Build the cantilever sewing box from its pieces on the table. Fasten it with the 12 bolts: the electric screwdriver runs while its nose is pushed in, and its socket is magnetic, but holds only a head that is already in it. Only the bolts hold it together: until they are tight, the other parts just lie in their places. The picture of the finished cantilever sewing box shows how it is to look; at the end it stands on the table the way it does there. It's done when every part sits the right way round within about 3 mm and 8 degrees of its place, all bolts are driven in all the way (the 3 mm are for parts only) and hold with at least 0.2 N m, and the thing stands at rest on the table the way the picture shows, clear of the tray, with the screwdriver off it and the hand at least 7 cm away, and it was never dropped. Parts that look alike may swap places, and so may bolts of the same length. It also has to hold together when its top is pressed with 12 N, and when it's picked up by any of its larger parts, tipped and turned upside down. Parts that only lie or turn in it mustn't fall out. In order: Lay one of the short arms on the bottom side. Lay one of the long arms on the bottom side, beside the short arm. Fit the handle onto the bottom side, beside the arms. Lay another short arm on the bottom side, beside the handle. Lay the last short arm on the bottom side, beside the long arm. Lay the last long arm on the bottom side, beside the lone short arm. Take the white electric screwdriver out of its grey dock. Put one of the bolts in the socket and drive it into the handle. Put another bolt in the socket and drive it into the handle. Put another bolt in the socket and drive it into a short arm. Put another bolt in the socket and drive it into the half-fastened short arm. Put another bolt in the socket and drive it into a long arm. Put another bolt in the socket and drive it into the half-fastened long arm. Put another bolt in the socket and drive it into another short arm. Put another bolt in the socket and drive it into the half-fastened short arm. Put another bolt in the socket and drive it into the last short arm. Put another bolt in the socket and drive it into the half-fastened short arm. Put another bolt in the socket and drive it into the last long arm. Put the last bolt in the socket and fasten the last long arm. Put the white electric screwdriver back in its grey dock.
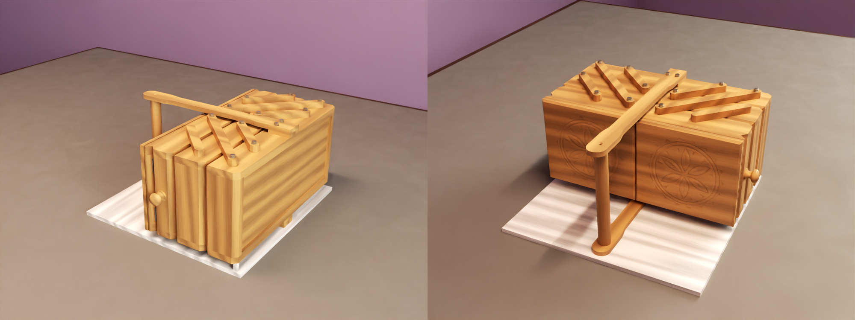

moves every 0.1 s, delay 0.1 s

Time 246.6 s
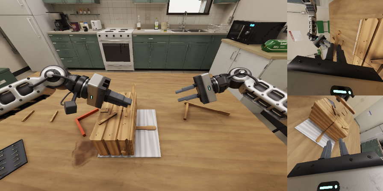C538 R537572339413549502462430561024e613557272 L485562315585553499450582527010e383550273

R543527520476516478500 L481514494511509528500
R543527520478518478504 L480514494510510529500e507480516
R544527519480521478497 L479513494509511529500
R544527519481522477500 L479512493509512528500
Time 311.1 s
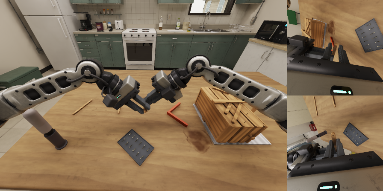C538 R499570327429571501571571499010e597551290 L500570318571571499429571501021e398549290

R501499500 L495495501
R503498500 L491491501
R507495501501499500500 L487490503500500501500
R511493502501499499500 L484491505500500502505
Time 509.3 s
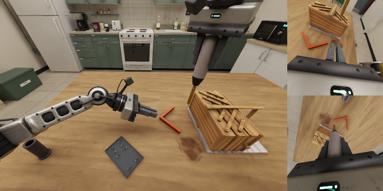C538 R546530323509599509430500572035e600495277 L507582319586551500512479403007e397561284

R550503493 L469531485487488530500
R546504493 L469531485488487530500
R541506493e522514478 L469531485490486530500
R532509495 L469529485491485530500
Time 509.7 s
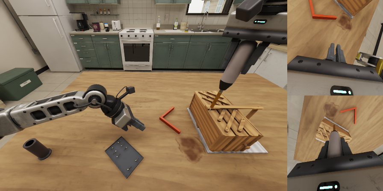C538 R566533321509599509430500572035e612502267 L494595312557582500539473412007e396554287

R523511497 L469527484493484530500
R513511499 L471526485495484528500
R505510500 L473526487497486525500
R501506500 L478524490498489519500
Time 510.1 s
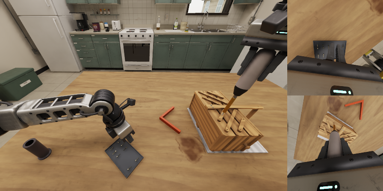C538 R575537320509599509430500572035e616506264 L481606306519598501567488427007e401553292

R500503500 L485522492499492514500
L492519495499495509500
L496515498
L498510499500499501500
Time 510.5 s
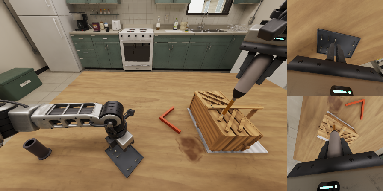C538 R575539320509599509430500572035e616507264 L476615303501600500575500434007e404556293

L499505499
hold
hold
hold
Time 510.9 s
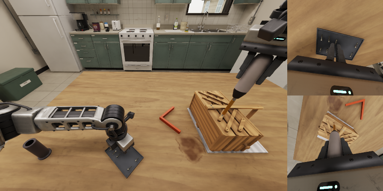C538 R575539320509599509431500572035e616507264 L476617303500600500576500435007e404556292

hold
hold
L500500500
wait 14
R500500499
L501501501
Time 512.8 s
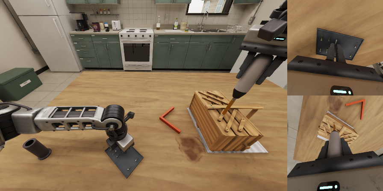C538 R575539320509599509430500572035e616507264 L476617303500600500576500435007e404556292

R500502500 L502502502
R500503500 L502503502
R500504499 L502504502
R500503499 L501504501
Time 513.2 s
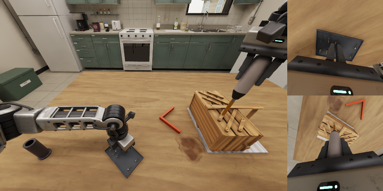C538 R575540320509599509430500572035e617507263 L476618304500600500576500435007e405557293

R500503500 L501504500
R500502500 L500504500
L500504500
R500500499
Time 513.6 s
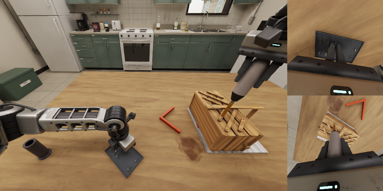C538 R576542319509599509431500572035e617508263 L477620304500600500576500435007e405558293

R499500500 L500502499
R499501500 L500501499500500500493
hold
R500501499
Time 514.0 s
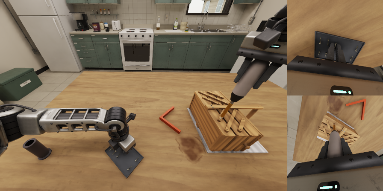C538 R575543319509599509430500572035e617508263 L477620304500600500576500435002e406558293

hold
R500501500
hold
hold
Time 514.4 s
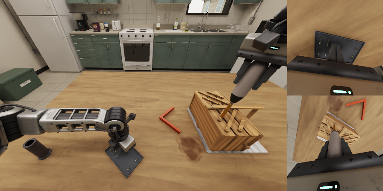C538 R575543319509599509431500572035e617509263 L477620304500600500576500435001e405558293

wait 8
R500499500 L500500500
R500501500 L500499500
R500503500 L500496501
R500504499 L502491501500501499500
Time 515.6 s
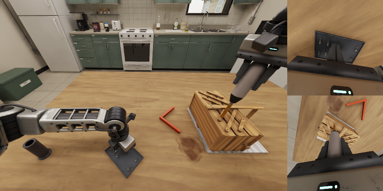C538 R575545319509599509430500572035e618509263 L477619304500600500576500435001e406558293

R500504499 L505486502500503496500
R500504499 L510482504501505491500
R500506500 L517479508501508485500
L525476510501512480500
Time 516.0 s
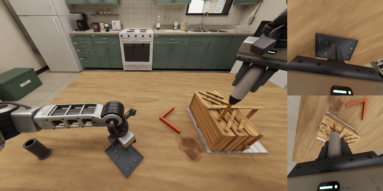C538 R575546319509599509430499572035e618510263 L481613306513599501570491429001e403555292

L530473511503514476500e489496493
R501504500 L534472512505515473500
L535471513507516471500
L536470514508515470500
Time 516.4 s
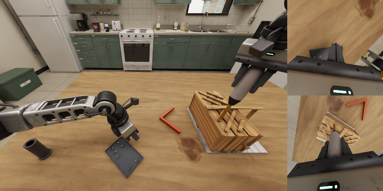C538 R576546319509599509430499572035e618510263 L495601311549587500546475415001e399556289

L535469515510514470500
L535468514512513470500
R500504500 L534468514513511470500
L532468514514510470500
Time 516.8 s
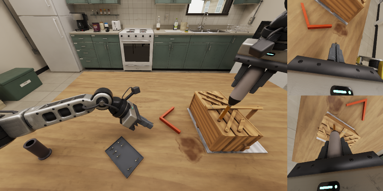C538 R575546319509599509430500572035e618510263 L511586318584554500514478403001e400562287

L531469513514508471500
L529470513514506473500
L524474511513504477500
L518480508510503482500
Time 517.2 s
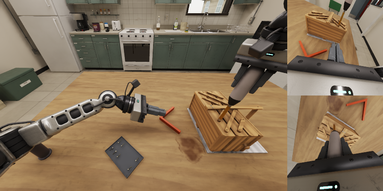C538 R575546319509599509430500572035e618510263 L521575323597523499501493400001e408574285

R500504500 L512487505507502488500
L507494503504501493500
L503498501
hold
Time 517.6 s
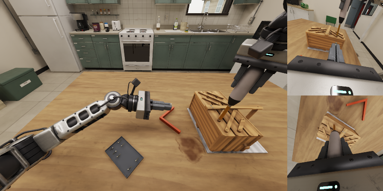C538 R575547319509599509430500572035e618510263 L525571324599511499499500400001e413579283

hold
hold
R501504500
hold
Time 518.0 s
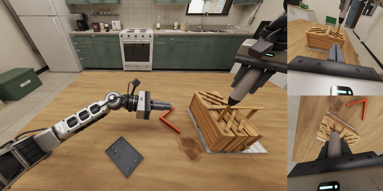C538 R575547319509599509430500572035e618510263 L525571324599512499499500400001e413579283

hold
R500504500
hold
hold
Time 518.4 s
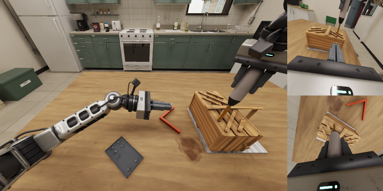C538 R575547319509599509430500572035e618510263 L525571324599512499499500400001e413579283

hold
hold
R501504500
hold
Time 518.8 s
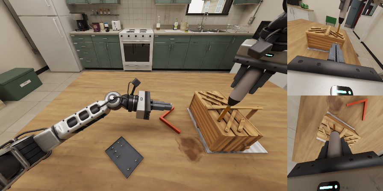C538 R575547319509599509430500572035e618510263 L525571324599512499499500400001e413579283

hold
hold
R500504500
hold
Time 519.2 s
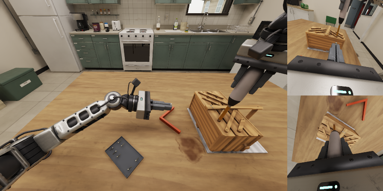C538 R575547319509599509430500572035e618510263 L525571324599512499499500400001e413579283

R501504500
hold
hold
R500504500
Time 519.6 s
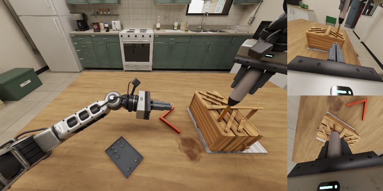C538 R576547319509599509430499572035e618510263 L525571324599512499499500400001e413579283

hold
hold
hold
hold
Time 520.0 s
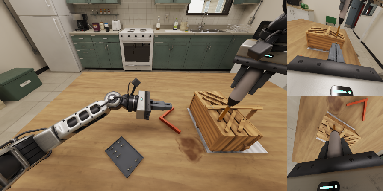C538 R575547319509599509430500572035e618510263 L525571324599512499499500400001e413579283

hold
R500504500
hold
hold
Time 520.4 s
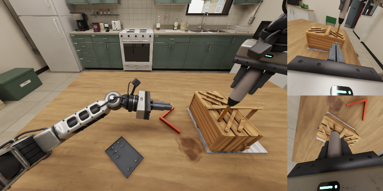C538 R575547319509599509430500572035e618510263 L525571324599512499499500400001e413579283

R501504500
hold
hold
R500504500
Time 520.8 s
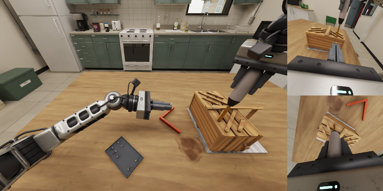C538 R576548319509599509430499572035e618511263 L525571324599512499499500400001e413579283

hold
hold
hold
hold
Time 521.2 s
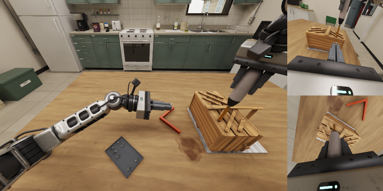C538 R575548319509599509430500572035e618510263 L525571324599512499499500400001e413579283

hold
hold
hold
hold
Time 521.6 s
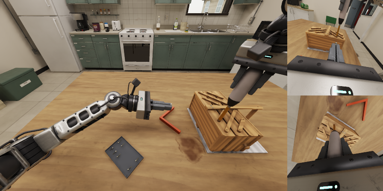C538 R575548319509599509430500571035e618510263 L525571324599512499499500400001e413579283

hold
hold
hold
hold
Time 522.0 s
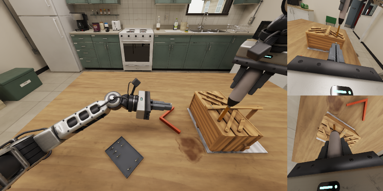C538 R575548319509599509430500572035e618510263 L525571324599512499499500400001e413579283

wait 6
R501502500
R501500500
R500498500
R500496500
R499492500
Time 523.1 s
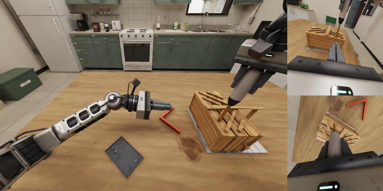C538 R575547319509599509430500572035e618510263 L525571324599512499499500400001e413579283

R496486500 L500499500
R489480501
R483478502e488483509
R475476504
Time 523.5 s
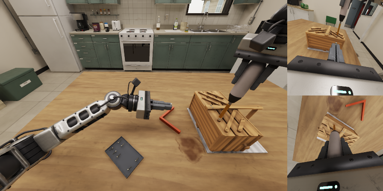C538 R572541320509599509431500572035e615506266 L525571324599512499499500400001e413579283

R467476504
R461479505
R457484505
R454489506e469481520
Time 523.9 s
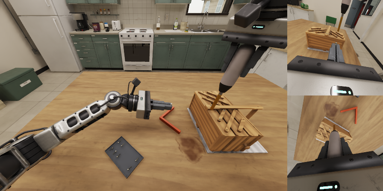C538 R558532322509599509431500572035e605498274 L525571324599512499499500400001e413579283

R452492507
R453494507
R455495506
R462496505
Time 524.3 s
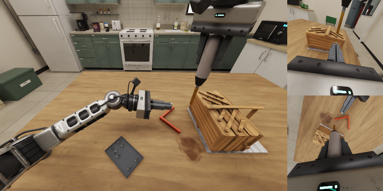C538 R538529324509599509431500572035e590491282 L525571324599512499499500400001e413579283

R470496503e475491509
R480497502
R489498501
R495499501
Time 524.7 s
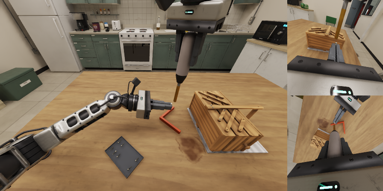C538 R527528326509599509431500572035e582489285 L525571324599512499499500400001e413579284

hold
hold
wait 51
L501499501
L501498501
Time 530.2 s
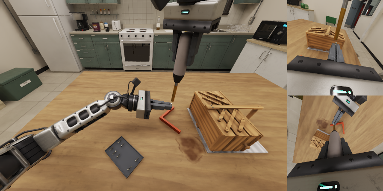C538 R526528326509599509431500572035e582489285 L525571324599512499499500400001e413579284

L501496502
L501494502
L502494502
L501494501
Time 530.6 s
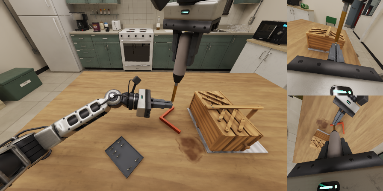C538 R526528326509599509431500572035e582489285 L525569325599512499499500400001e413578285

L500494500
L500493500
L500492500
L500493500
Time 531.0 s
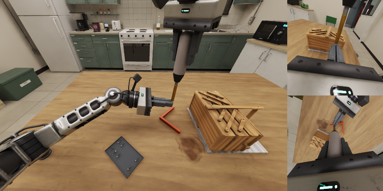C538 R526527326509599509431500572035e582489285 L526567325599513499499500400001e413576286

hold
hold
hold
L501498500
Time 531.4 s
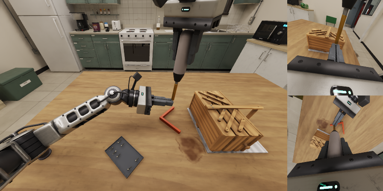C538 R526527326509599509430499572035e582488285 L525567325599513499499500400001e413576286

L500501500
hold
L500500500500500499500
hold
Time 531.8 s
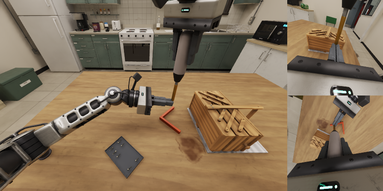C538 R526527326509599509430500572035e582489285 L526567325599512499499500400001e413577286

hold
hold
hold
hold
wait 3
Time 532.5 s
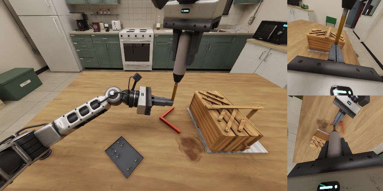C538 R526528326509599509430500572035e582489285 L526567325599512499499500400001e413577286

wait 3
L500499499500500499514
L500499500500500499508
L500499500
hold
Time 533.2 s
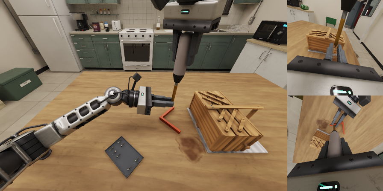C538 R526528326509599509431500572035e582489285 L526567325599511499499500400010e414577286

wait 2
L500502500
L499503500
L497504500
R501498499 L493505499501500501500
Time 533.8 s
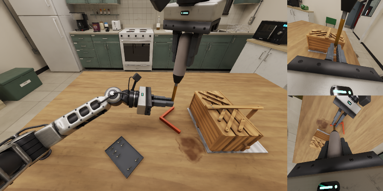C538 R526528326509599509430499572035e582489285 L525567325599511499499500400010e413577285

R504498499 L487505499502500502500
R512498501 L482506498505501504500
R519499502 L479508496510502507500
R530500502 L479512493517504511500
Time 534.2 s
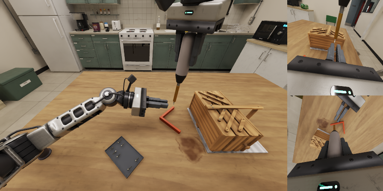C538 R530528326509599509431500572035e585490284 L519570324599517499497508400007e408576283

R540501503 L479516491523506514500
R546502504 L479520489526509517500
R549503504e530510483 L479522488528511519500
R551502503 L480522488528513519500
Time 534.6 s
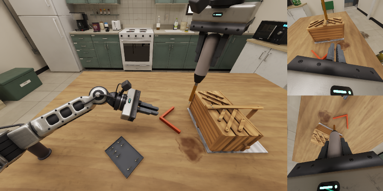C538 R549530328509599509430500572035e598495279 L509578320591541498480541411007e400570282

R551500503 L480523488527515520500
R551501503 L479523488526518520500
R552503504 L477523488525520520500
R552503504e519512483 L477522487524521520500
